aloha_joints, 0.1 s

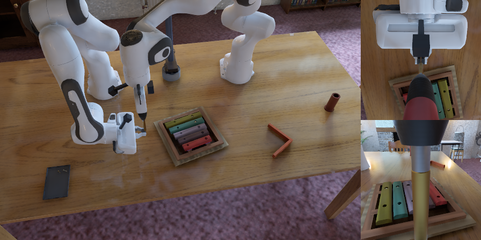R joints -24 28 21 142 80 74 13, 455 -186 109, 0 99 -15, 100 0 0, 2. L joints 40 23 16 93 -7 65 -32, 455 -177 302, 0 0 -100, -100 0 0, 35. Camera 1261 -161 1137, -63 11 -77, 16 99 0
[0.697, 0.398, 0.282, 1.621, -0.115, 1.136, -0.566, 0.44, -0.424, 0.484, 0.362, 2.476, 1.403, 1.287, 0.234, 0.02]

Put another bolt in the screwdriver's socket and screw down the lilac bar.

[0.697, 0.398, 0.282, 1.620, -0.117, 1.138, -0.564, 0.32, -0.424, 0.484, 0.362, 2.476, 1.403, 1.287, 0.234, 0.20]
